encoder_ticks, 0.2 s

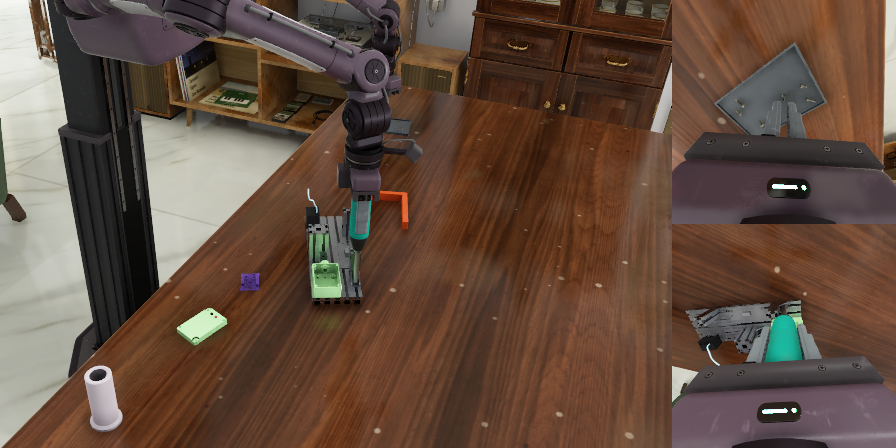R joints 99 21 -127 71 -60 18 -64, 583 -172 171, 1 0 -100, 43 -90 1, 36. L joints 49 72 -81 58 -57 6 137, 385 603 34, 1 0 -100, -87 48 -1, 8. Torso joints 802. Base. Camera 901 -1229 873, -27 79 -54, 93 35 4
3176,2283,609,2850,1361,2257,1322,36,2600,2865,1127,2703,1397,2112,3611,8,802,0,0,2048

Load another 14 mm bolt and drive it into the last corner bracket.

3171,2284,608,2847,1365,2257,1321,26,2599,2843,1120,2674,1400,2115,3588,18,801,0,0,2048
